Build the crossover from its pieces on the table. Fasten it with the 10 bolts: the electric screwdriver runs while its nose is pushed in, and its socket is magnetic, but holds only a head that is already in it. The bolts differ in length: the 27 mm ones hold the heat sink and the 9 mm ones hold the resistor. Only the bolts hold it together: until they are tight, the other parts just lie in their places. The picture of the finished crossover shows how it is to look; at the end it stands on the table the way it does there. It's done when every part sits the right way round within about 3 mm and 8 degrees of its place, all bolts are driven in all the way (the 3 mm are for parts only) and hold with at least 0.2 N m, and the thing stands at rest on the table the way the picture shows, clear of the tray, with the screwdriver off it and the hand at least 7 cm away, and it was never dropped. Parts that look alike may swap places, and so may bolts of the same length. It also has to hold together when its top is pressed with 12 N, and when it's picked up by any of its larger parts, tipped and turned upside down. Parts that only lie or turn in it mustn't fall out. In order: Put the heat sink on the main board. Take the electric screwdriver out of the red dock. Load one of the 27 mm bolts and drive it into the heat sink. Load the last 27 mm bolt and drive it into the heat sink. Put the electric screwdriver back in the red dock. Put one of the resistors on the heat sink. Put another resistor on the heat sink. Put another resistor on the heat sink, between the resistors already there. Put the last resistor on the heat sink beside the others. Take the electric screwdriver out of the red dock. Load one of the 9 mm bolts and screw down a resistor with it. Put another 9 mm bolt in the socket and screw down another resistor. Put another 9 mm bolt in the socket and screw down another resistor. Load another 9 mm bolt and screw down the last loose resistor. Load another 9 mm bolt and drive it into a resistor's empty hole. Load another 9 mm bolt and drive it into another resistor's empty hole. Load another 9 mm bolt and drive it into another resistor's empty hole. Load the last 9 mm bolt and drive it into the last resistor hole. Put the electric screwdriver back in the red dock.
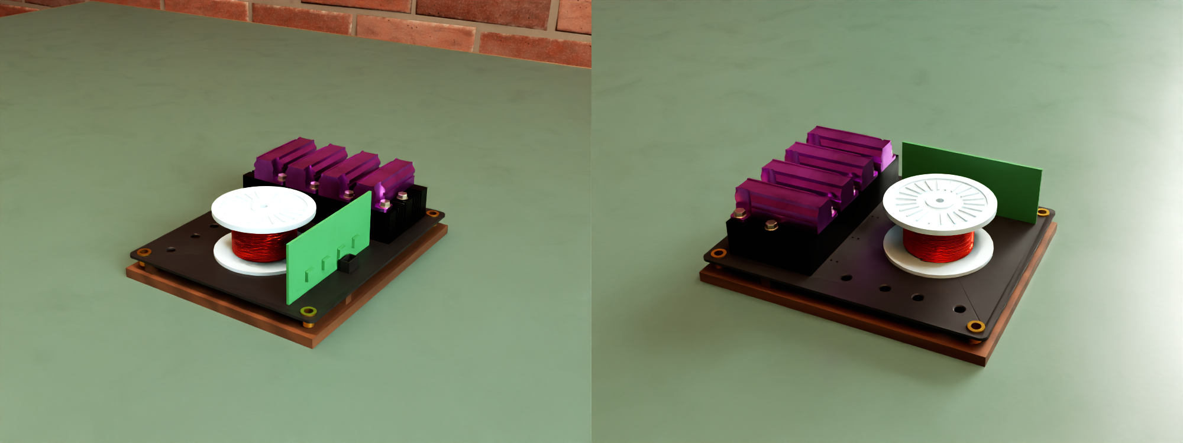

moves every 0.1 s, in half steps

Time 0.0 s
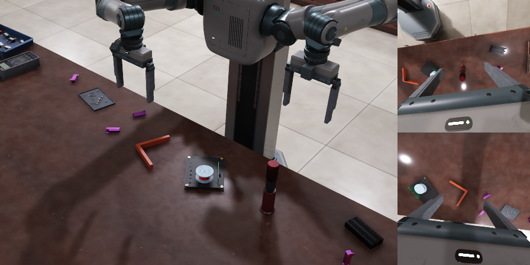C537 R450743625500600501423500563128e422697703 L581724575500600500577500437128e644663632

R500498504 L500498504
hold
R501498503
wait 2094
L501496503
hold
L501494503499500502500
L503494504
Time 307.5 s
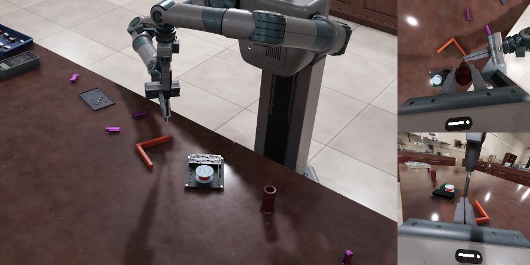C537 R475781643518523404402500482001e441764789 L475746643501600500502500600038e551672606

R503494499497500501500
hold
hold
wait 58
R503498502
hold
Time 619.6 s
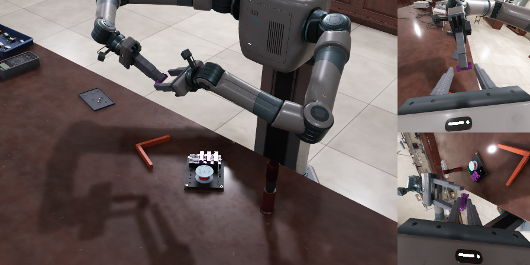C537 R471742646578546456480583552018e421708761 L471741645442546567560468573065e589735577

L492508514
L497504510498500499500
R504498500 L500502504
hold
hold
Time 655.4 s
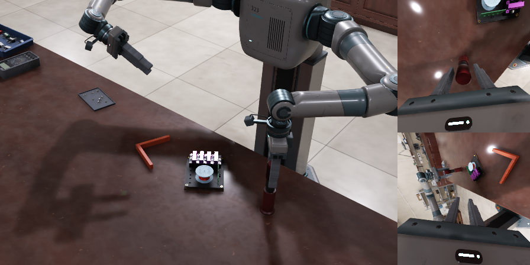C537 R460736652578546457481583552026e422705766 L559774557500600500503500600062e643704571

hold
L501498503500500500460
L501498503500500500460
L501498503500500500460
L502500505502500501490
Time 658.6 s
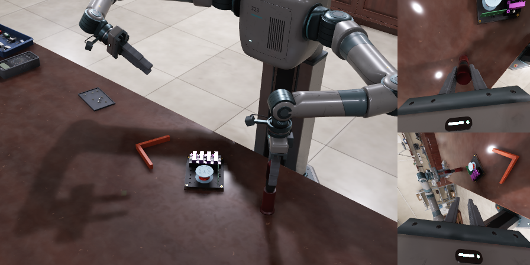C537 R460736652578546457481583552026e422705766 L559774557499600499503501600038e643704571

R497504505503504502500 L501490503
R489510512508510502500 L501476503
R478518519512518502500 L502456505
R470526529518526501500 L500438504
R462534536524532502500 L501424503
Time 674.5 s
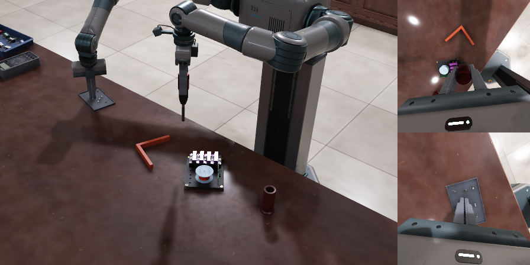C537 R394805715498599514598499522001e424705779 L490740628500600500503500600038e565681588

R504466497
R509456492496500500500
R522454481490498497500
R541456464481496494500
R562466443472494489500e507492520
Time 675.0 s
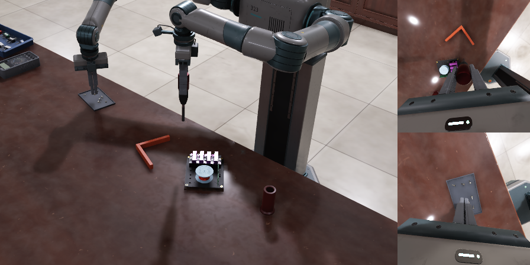C537 R398797710499600506597499523001e425703782 L490740628500600500503500600038e565681588

R580478428465492485500
R591484416459492484500
R598486411455492482500
R601486410453490481500
R601486410453490481500
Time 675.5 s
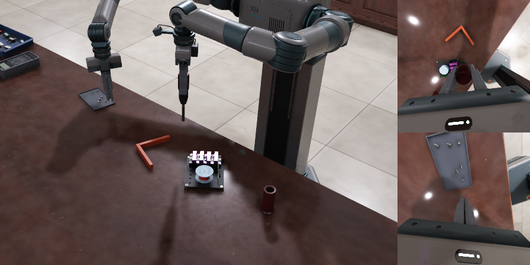C537 R418794693512597477595495531001e427704787 L490740628500600500503500600038e565681588

R600486412453490481500e502512508
R598484411453490482500
R598480411453490482500
R598480411453490482500 L502498501
R598480411453490481500 L497498505500504500500
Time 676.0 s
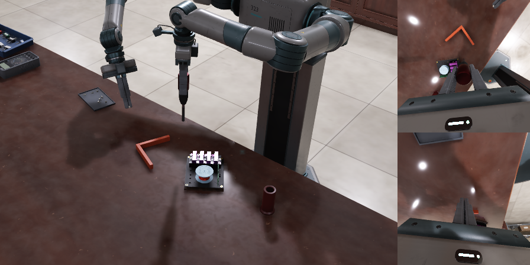C537 R438791673527582449592495539001e427707789 L490740628500600500503500600038e565681588

R597482410453490481500 L490498510500510500500
R598482408453492482500 L480498519500518500500
R597482410453492482500e490546460 L472500525500526500500
R598480411453492482500 L466500531499532502500
R594478415454490483500 L462500536499536502500
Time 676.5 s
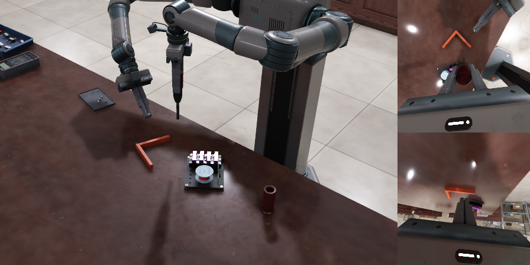C537 R459787654541556428588497547001e426715782 L484741633500600500520500598038e559682592

R586478425460492485500 L460498539499538502500
R574480438466494488500 L461502540500538500500
R558484454474496490500 L466506536500536500500
R539490471481498494500 L472508530499530502500
R522494485 L478512522499522502500
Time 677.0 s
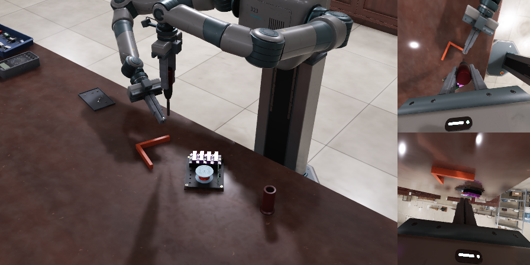C537 R472784643548537420586500551001e427731777 L476743640500600499544500590038e550684599

R510496494 L487514515499514502500
L496512507500508500500
L501508503
hold
hold
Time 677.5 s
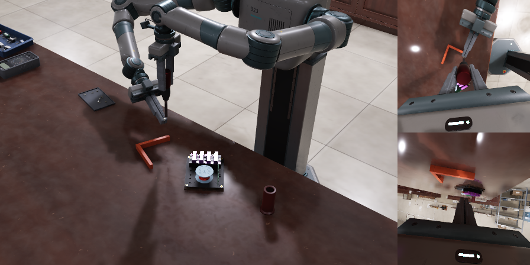C537 R472784643548536420586501551001e427732777 L474745641500600499549500587038e548686600

hold
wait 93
R504496500500498500500
R505494498
R508492498
R510488494500498500500
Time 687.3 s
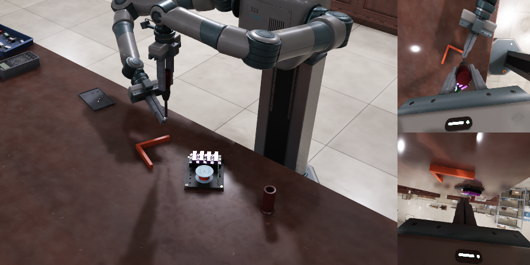C537 R472784643548535420585500552001e427732776 L474745641500600499549501587038e548686600

R513488493500496500500
R510488494
R507488495
R504488497
R504490500
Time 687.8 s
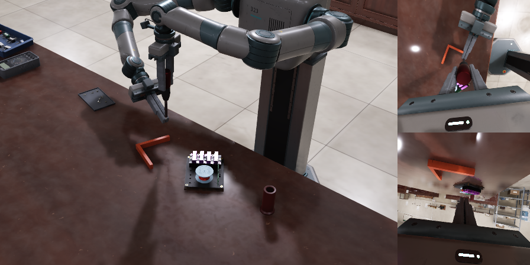C537 R474782642550535421585500553001e426731775 L474745641500600499549500587038e548686600

R503492502
R503492502
R503492502
hold
R504498500
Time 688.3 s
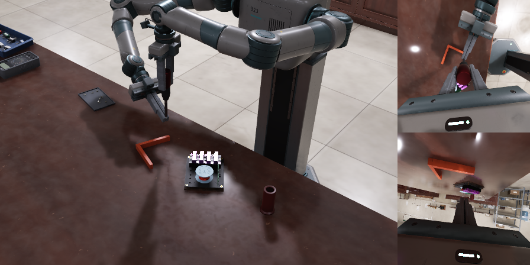C537 R474781642550536421585500553001e426730775 L474745642500600500549500587038e548686600

R504500500
hold
hold
hold
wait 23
R503500499500500500516
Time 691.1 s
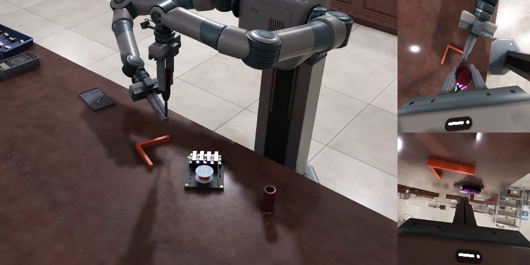C537 R474781642550535421585500553001e426731775 L474745642500600500549500587038e548686600

hold
hold
hold
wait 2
R503496504 L504496500
R498496508 L507496495
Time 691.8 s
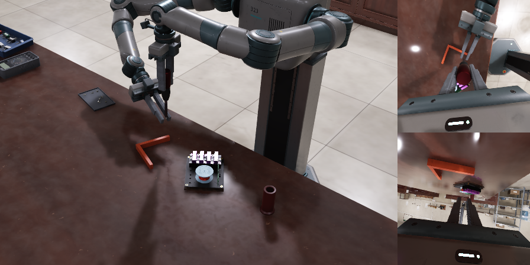C537 R474781642550535421585500553017e426731775 L474745641500600499549501587038e548686600

R492498518501500503500 L516496488
R482500529504500505500 L531498474
R470502541510500506500 L549502461
R458506554517502510500 L572508446
R451512562527502513500 L592516439
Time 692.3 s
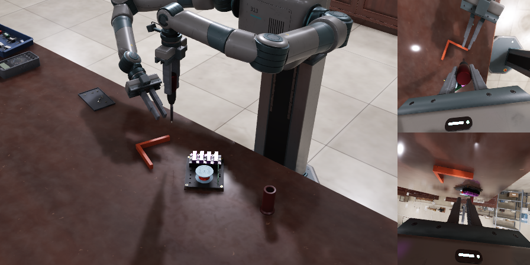C537 R469782648549541423585500553017e427727781 L481746636500600499549501587038e555686594

R442516566534504517500e495424525 L606522434
R437518568539504520500 L613528433
R433518570541504521500 L614530431
R432520572543504522500 L610532436e608522444
R429518573545504523500 L599532439501500498500
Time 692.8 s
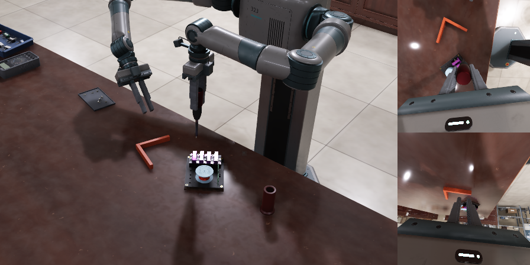C537 R455786663539566436586498551017e427713787 L504753621499600499549501587038e578691579

R428516572545504523500 L584532449
R428514572544504525500 L561530461
R430516571545504523500 L539524476
R430516571543504522500e494474483 L519518490
R431516569543504522500 L508510498
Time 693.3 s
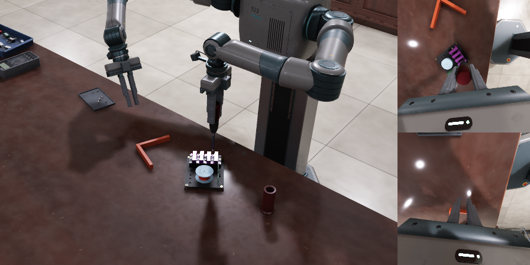C537 R439790678525588459588497547017e427707788 L516759613500600500549500587038e591695574

R431516569543504522500 L504504500
R434516568545504523500
R433512570545504523500
R433508570545504523500
R432506572545502523500e489484462
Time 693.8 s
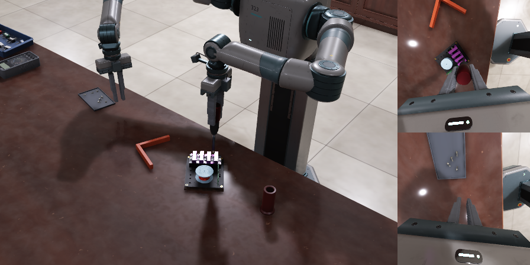C537 R424793693509599488590497543017e425704783 L516760613500600500549500587038e591696574

R432504572543502522500
R435504571543502522500
R442508566539504520500
R453516554531502518500
R467526539523502513500
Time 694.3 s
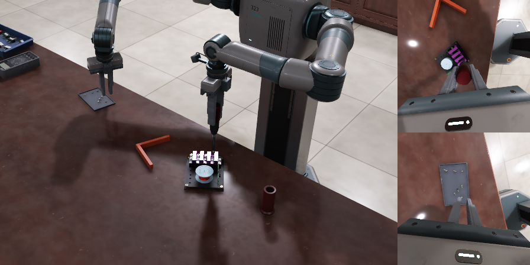C537 R410795707494598516592499540017e424702777 L516760613500600500549500587038e591695574

R483534522514500508500
R494532510
R500526504
R502516501
R503508502
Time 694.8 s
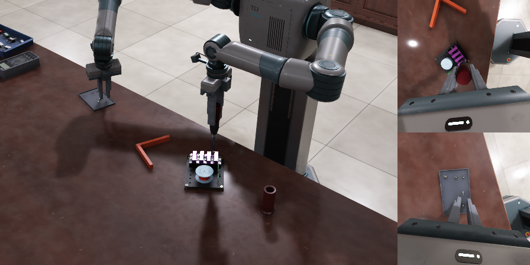C537 R407802710491597522592499540017e423704774 L516760613500600500549500587038e591695574

R504502500
Re498494492
hold
hold
R502498501
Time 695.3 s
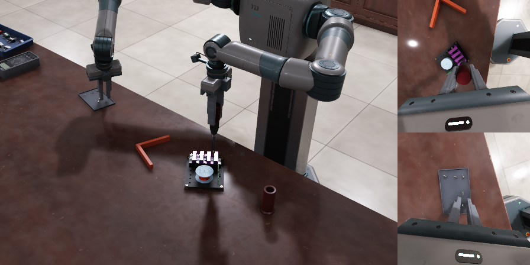C537 R408802710491597522592500540017e423703773 L516760613500600500549500587038e591695574

hold
hold
hold
hold
hold
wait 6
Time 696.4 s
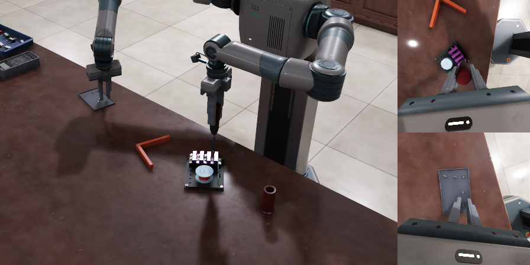C537 R407802710491597522592500540017e423703773 L516760613500600500549500587038e591695574

hold
hold
hold
hold
hold
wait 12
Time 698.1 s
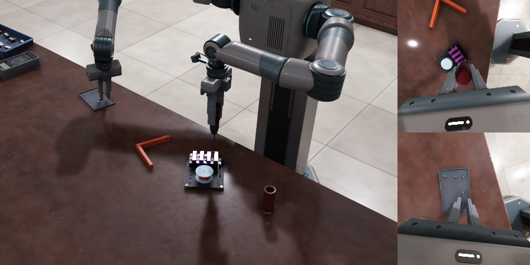C537 R407802710491597522592500540017e423703773 L516760613500600500549500587038e591695574

hold
hold
hold
hold
hold
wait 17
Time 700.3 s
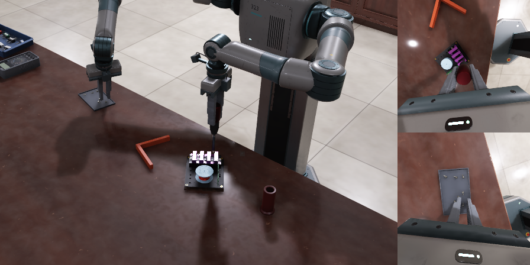C537 R407802710491597522592500540017e423703773 L516760613500600500549500587038e591695574

hold
hold
hold
hold
hold
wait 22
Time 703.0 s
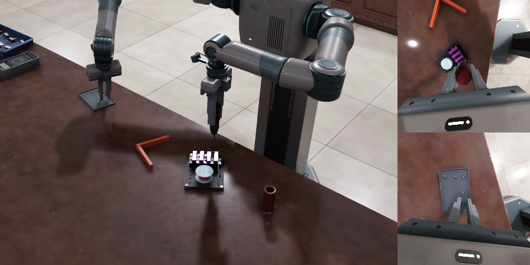C537 R407802710491597522592500540017e423703773 L516760613500600500549500587038e591695574

hold
hold
hold
hold
hold
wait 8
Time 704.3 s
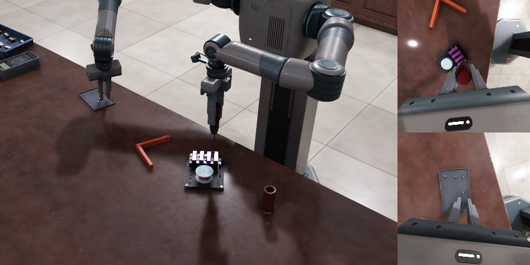C537 R407802710491597522592500540017e423703773 L516760613500600500549500587038e591695574

hold
hold
hold
hold
hold
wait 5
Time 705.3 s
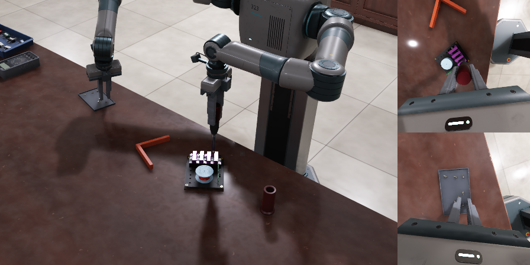C537 R407802710491597522592500540017e423703773 L516760613500600500549500587038e591695574

hold
hold
hold
hold
hold
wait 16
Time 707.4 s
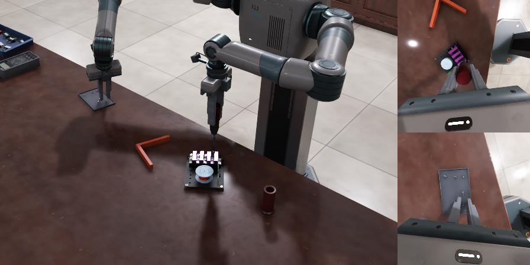C537 R407802710491597522592500540017e423703773 L516760613500600500549500587038e591695574

hold
hold
hold
hold
hold
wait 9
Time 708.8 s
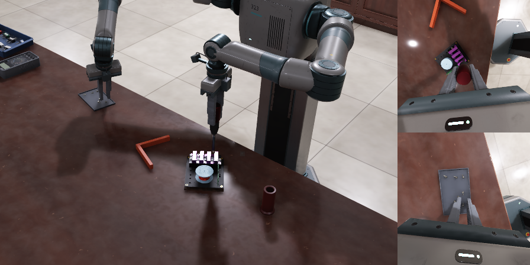C537 R407802710491597522592500540017e423703773 L516760613500600500549500587038e591695574

hold
hold
hold
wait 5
R502498501500500500491 L502498501
L503502502
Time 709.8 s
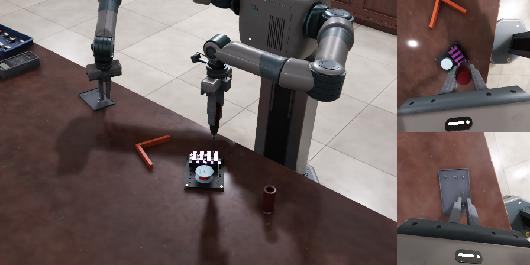C537 R407802710491597522592500540007e423703773 L516760613500600500549500587038e591695574

L503506504
R504500500 L503512504
R504502500 L502514501
R504506500 L503512499
R502510501 L503508499
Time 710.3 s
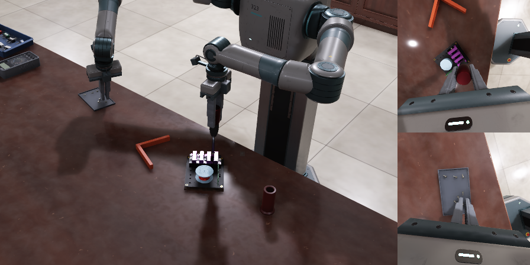C537 R408803710491597522592499540007e423704773 L516763613500600500549500587038e591697574

R502512501
R502510501 L503500502
L503500502
R503500499
hold
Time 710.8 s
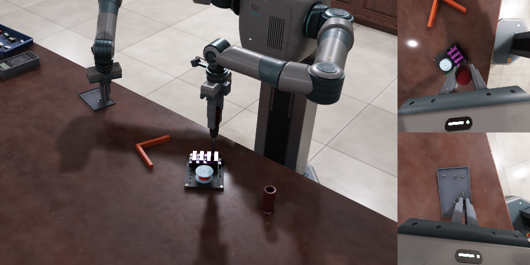C537 R407805710491597522592499540007e423705773 L516764614500600500549500587038e591698573

R503498499500500500493
hold
L502498501
hold
hold
hold
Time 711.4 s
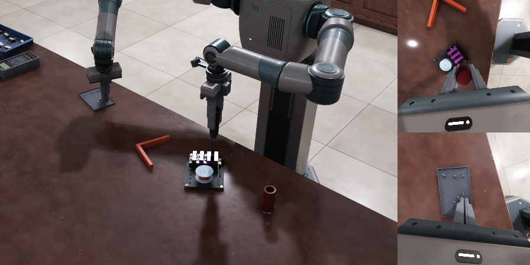C537 R408805710491597522592499540001e423705773 L516764614500600500549500587038e591698573

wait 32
R502496501 L504498500
R502488501 L503502499
R502478501 L503508499
R503464499 L502512501
R511456492496500500500 L503512502
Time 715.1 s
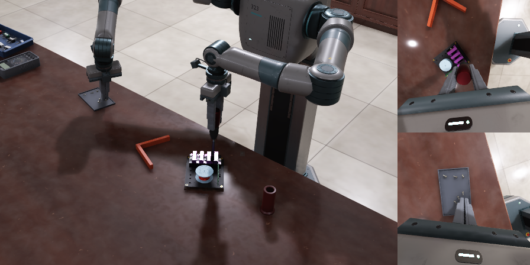C537 R407803710491597522592499540001e423704773 L516765613500600500549500587038e591698573

R521452482489500496500
R538460464480500491500
R554470445472498484500
R567480430467496481500
R575486420461496480500e505502516
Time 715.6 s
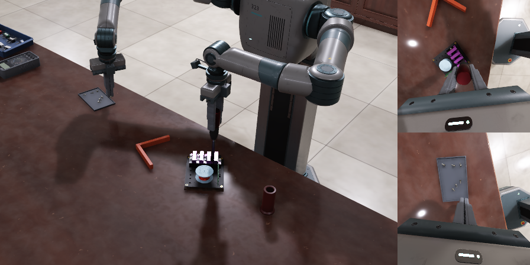C537 R415795702498600508591499541001e424702778 L516766614500600499549500587038e591699573

R579486416457496478500
R582484415455496477500
R584484416455496477500 L503508502
R587484416455496477500
R587486416455496477500
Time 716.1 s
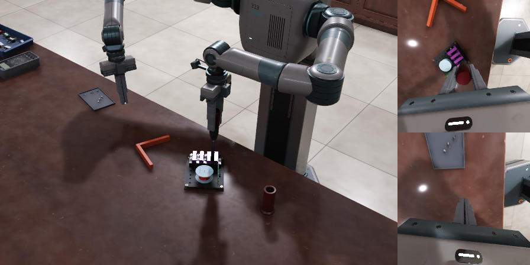C537 R433793684514596477590497544001e425704782 L516766614500600499549500587038e591699573

R587486416455496477500e501518503
R584484416455496477500
R584482416454496479500
R583480418454496479500 L502506501
R583480418454496479500
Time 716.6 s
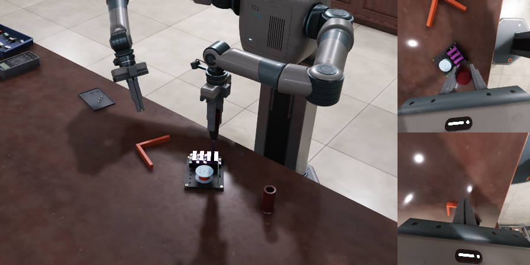C537 R450790667529581449588498548001e425709782 L516766614500600499549500587038e591699573

R581478417455496477500
R581478417457496478500e495540468
R576478421459498479500 L503508502
R570480429462498481500
R557484443468498484500
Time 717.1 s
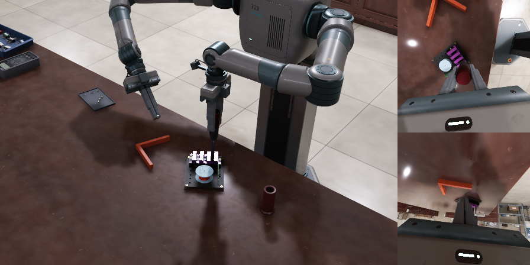C537 R467785650542557429586499551001e424717776 L516767614500600499549500587038e590699574

R542488457476498489500
R525492475483500493500
R514496487
L502508501
hold
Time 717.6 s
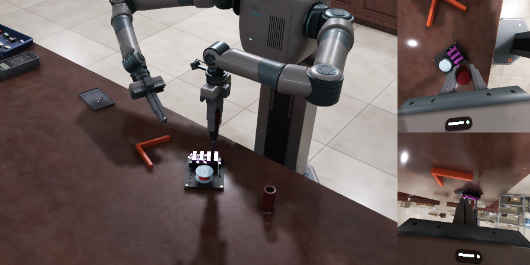C537 R472784644545546424586500551001e425725774 L516767614500600499549500587038e590699574

L503508499
hold
hold
hold
hold
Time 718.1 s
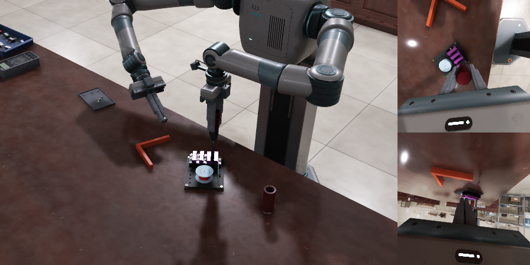C537 R472784644545546424586500551001e425725774 L516767613500600500549500587038e591699573

hold
L503506502
hold
hold
hold
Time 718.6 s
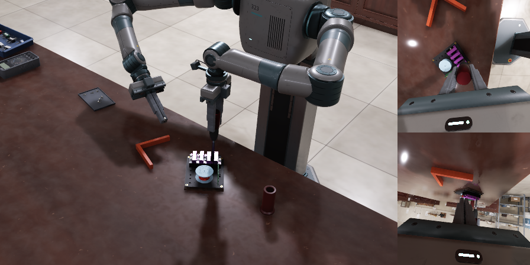C537 R472784644545546424586500551001e425725774 L516767614500600500549500587038e591699573

hold
L503508502
hold
hold
L502508501
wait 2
